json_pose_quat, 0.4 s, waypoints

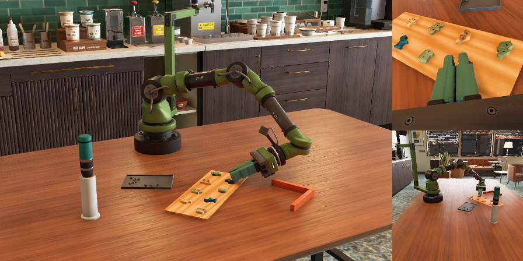R 347 -249 34, -81 -47 -36, -50 87 0, 6. Camera 664 -1599 605, -29 91 -30, 95 31 0
{"arm": {"position": [0.347, -0.249, 0.034], "rotation": [0.546, 0.215, -0.797, 0.145], "gripper": 0.006}}

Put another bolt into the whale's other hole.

{"arm": {"position": [0.348, -0.249, 0.033], "gripper": 0.022}}
